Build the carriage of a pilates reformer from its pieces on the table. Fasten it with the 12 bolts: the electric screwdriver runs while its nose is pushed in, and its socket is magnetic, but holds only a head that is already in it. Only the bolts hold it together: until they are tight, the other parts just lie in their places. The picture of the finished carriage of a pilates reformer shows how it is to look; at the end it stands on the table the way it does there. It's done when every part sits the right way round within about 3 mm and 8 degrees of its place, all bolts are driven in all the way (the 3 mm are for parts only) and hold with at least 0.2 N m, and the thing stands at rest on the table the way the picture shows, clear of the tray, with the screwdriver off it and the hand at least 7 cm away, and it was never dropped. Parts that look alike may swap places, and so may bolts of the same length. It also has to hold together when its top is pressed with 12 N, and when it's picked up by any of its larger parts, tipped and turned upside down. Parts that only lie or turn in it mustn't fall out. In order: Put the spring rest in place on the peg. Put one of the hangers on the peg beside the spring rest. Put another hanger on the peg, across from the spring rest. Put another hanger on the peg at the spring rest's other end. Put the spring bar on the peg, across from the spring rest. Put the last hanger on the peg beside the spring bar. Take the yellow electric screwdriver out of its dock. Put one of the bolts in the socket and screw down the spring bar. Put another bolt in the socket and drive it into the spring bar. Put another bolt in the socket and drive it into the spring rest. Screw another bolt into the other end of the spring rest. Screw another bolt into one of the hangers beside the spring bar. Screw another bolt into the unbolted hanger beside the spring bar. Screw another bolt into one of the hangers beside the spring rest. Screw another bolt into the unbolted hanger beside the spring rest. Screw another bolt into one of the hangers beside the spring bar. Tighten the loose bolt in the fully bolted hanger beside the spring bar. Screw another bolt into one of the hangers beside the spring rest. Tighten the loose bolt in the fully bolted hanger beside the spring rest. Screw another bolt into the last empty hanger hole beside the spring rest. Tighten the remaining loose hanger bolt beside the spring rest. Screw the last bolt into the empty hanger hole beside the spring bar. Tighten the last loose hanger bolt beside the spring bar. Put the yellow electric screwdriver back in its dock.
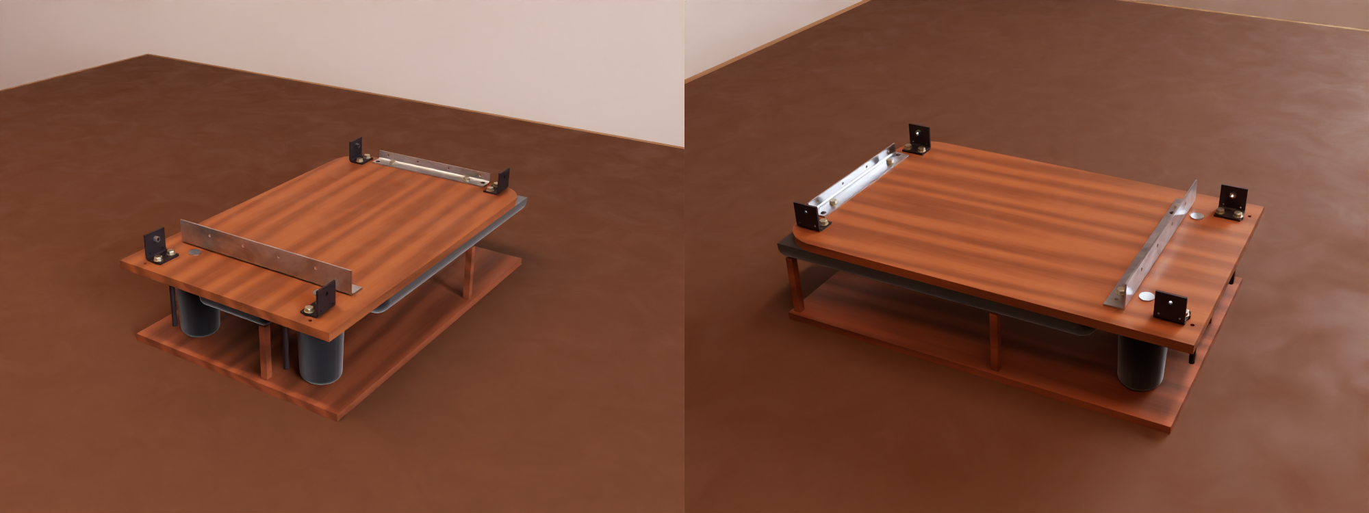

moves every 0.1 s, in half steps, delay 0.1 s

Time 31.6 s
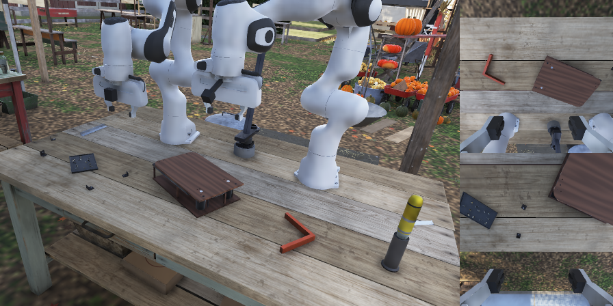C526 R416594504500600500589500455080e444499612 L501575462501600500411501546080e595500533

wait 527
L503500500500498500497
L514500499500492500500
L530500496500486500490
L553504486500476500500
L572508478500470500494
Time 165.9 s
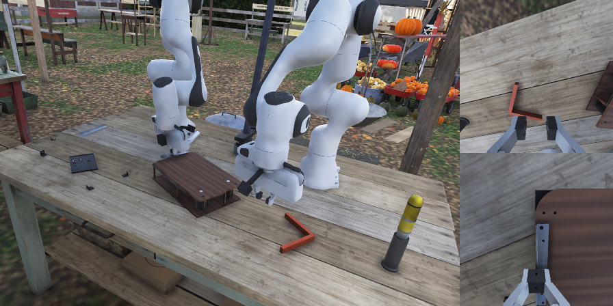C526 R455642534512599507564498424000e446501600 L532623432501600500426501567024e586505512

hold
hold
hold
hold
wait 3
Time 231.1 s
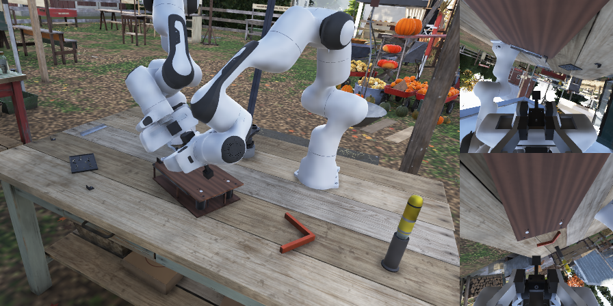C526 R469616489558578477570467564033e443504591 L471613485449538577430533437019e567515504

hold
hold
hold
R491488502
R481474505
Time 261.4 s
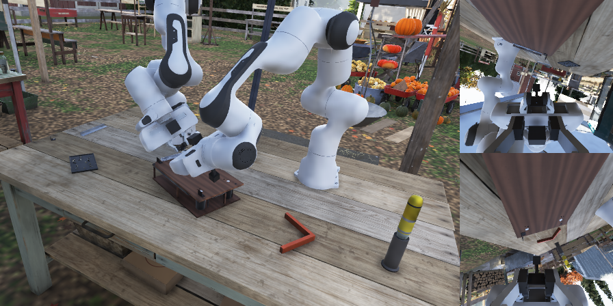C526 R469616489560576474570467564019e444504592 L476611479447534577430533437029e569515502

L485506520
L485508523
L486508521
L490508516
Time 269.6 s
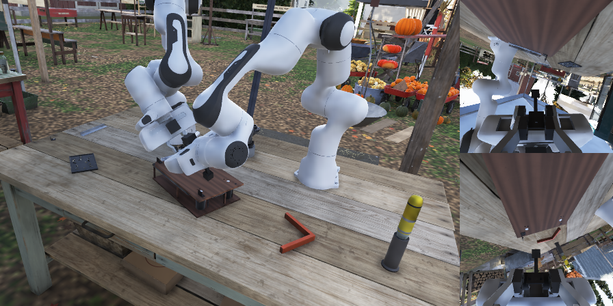C526 R469615489560576473570467564030e444503592 L471614485446535576430532436019e567515503

R463462517504500505500
R450462530509498508496 L501500504494502505500
R438474545514498511500 L499502511486506511500
R430488557517500515494 L495504522474512521500
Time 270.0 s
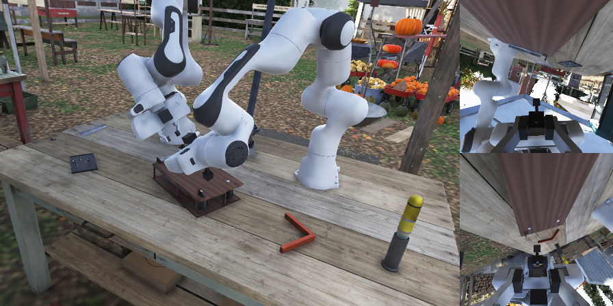C526 R460608494556579477571468563028e443501600 L471614486446535576429529436019e567515504

R431498561518500516500 L490508532460518533500
R431504564517500515500 L483508537449526542500
R428506566517500515500 L479508538442530547500
R426508568516502513496 L475506539440534546500
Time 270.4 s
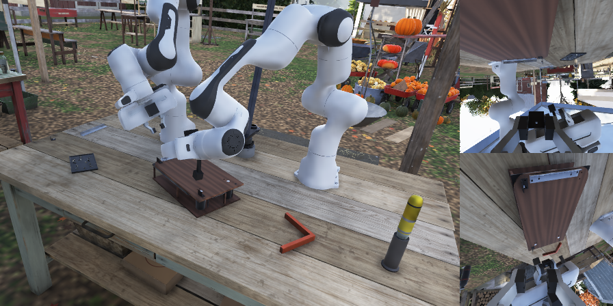C526 R445607507548587486575468558024e443500610 L468615492447544572417489445019e567513508

R426512565516502513500 L475506539438538545500
R429516565514504511500e494500531 L473504537438540545500
R432514565514504511500 L475506536440542543500
R432514568514506511496 L476506537440544541500
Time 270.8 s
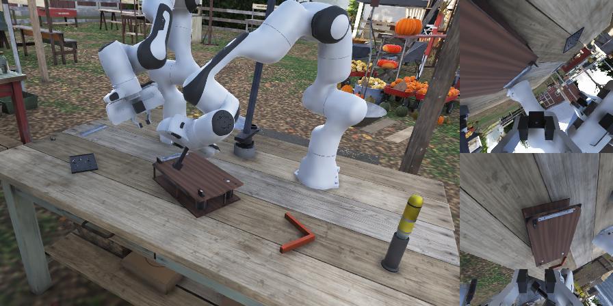C526 R429610520540592494579469553020e442499618 L463617500449557564419443486019e567511513

R430514569514506511500 L478504536439546539500
R429516571515506509500 L479504535441550538500
R429516571513506510500 L479504535442552537500
R429516571513508510497 L484506534442554534500
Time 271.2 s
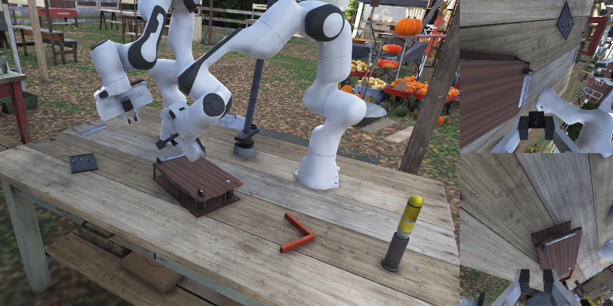C526 R415613535533594501583470547016e443499624 L458618508452569554444428541019e566510518

R430516569513508510507 L489504537441558532500
R432520568513508510500 L493506536443560531500
R435522566512510508500 L496506537445560527500
R435522563512512508500 L501508536445562524500
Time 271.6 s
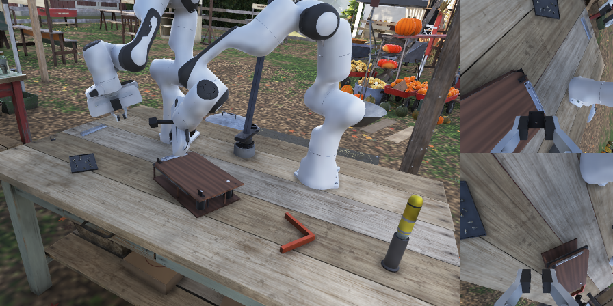C526 R400616549527596507588472539013e443500626 L456619515456579543488448584019e566510522

R433520564510512510500 L503506536446564523500
R433520567512512511503 L507506538450566520500
R432522568510512510500 L509508536450568517500
R432524568510514510495 L512510537450570515500
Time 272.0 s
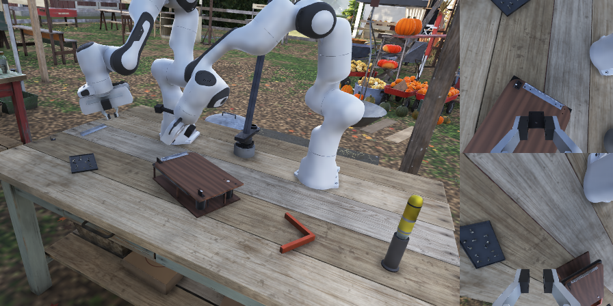C526 R386620563522597512593475529016e442500625 L456620523460587530539486591019e566509526

R433524567510514510500 L517510537450570512500
R435524566510514510500 L519508536451570509500
R433522564509516508505 L520510535454572506500
R435524566509518508500 L524512532456572502500
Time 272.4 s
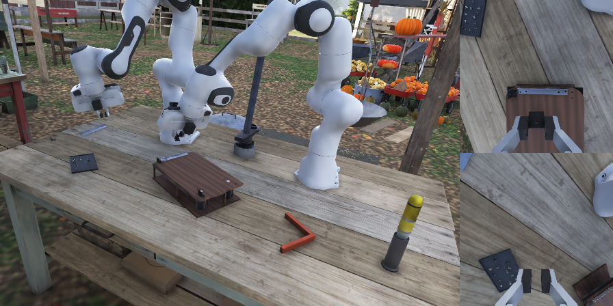C526 R372625577518597517596479517011e438499622 L460622531466593517580519557019e567508530

R435526566509518508500 L525512531457572501500
R435528566508518509500 L526512533458574498500
R432528565508518509500 L528514531458574496500
R432530565508520509500 L527516530461572493500
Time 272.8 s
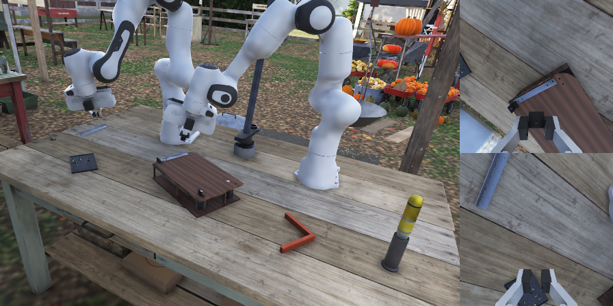C526 R358631591515597520599484503011e431500617 L465625537472596503596528499019e569507533

R434532561508522509500 L526520525464568491500
R435534560508522509500 L522520521468564490500
R437536562506524511500 L519522518473558489500e493502513
R441538563506526511500 L514522514476552489500
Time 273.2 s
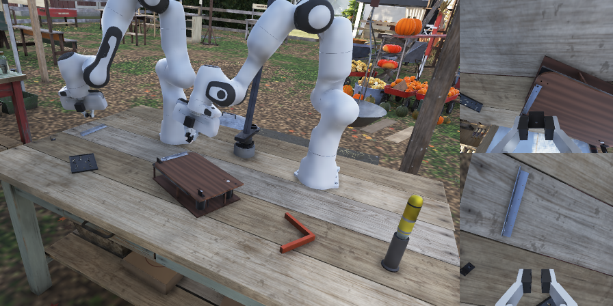C526 R344637604513597522599490487011e420503611 L470629542477597491583515447019e569507534

R444540561506528511500 L509524508478544489500
R450544553506528511500 L504528502485532491500
R460546540505528509500 L503536500
R473544524503524507500 L500540500497502500500
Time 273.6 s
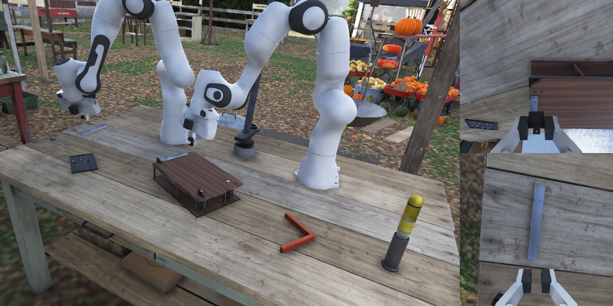C526 R333645615511597523594497467011e407508606 L472634543480597484565501424019e566508536

R486538511502514506500 L498534501
R497526503 L500524503
R499512498501500502500
hold
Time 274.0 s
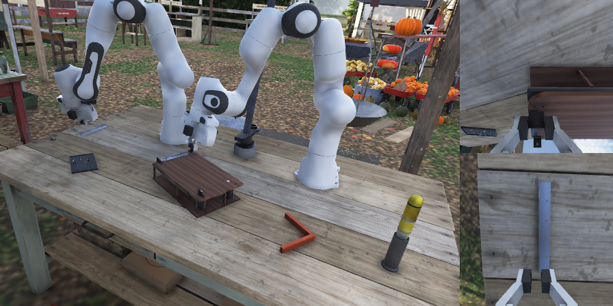C526 R331652618511597524591500458011e400513602 L472641544480597483565500424019e560511536

hold
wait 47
L503504500502502499500
L506508501
L504510499
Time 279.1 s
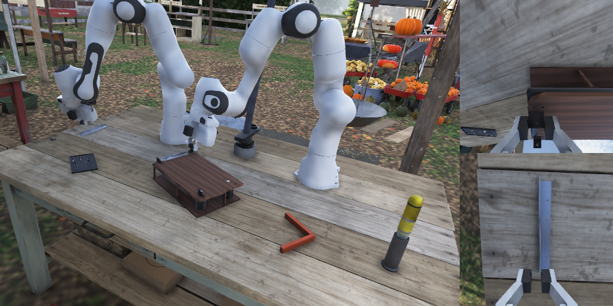C526 R331652618511597524591500458011e399513602 L472641544480597484565500424019e560511536

L502508499
L500506500
L500506500
hold
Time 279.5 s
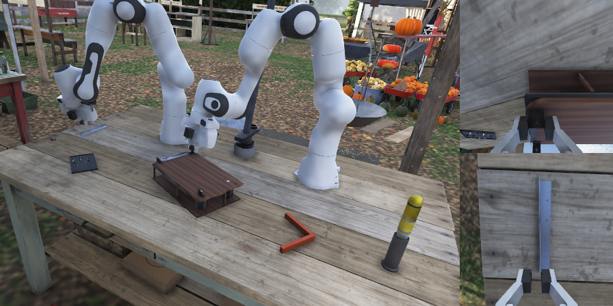C526 R331652618511597524591500458011e399513602 L473643544481597484565501424019e559512536

L499502498500500500514
L500502500500500500506
hold
hold
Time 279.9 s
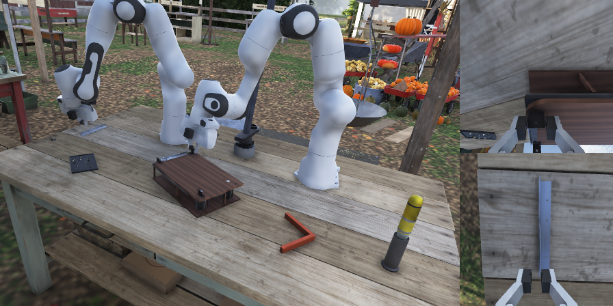C526 R331652618511597524591500458011e399513602 L473643544480597484565500424030e559512536

hold
hold
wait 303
R500504500
R503514497
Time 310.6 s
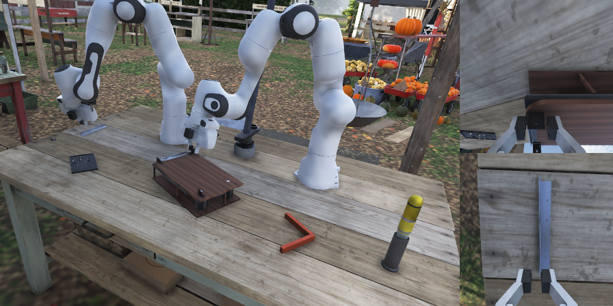C526 R331653618511597524591500458011e399514602 L473643544480597484565501424025e558512536

R507524497
R506530498499500498500
R502530499
R499528498
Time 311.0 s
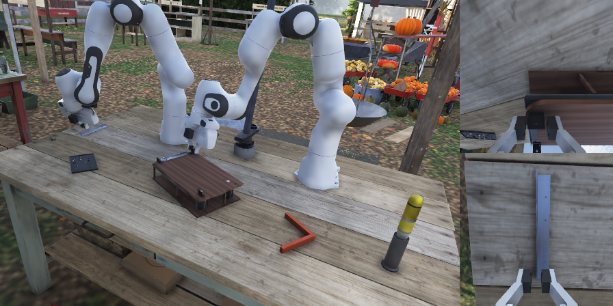C526 R332658617511597524591500458011e397516601 L473643544480597484565501424025e558512536

R500522497
R501516502
R501510502
R500508500
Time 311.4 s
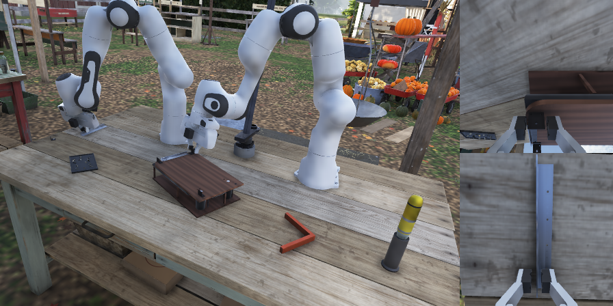C526 R332662617511597523591500458011e393519599 L473643544480597484565501424025e558512536

hold
R500502500
R500500500500500500489
hold
hold
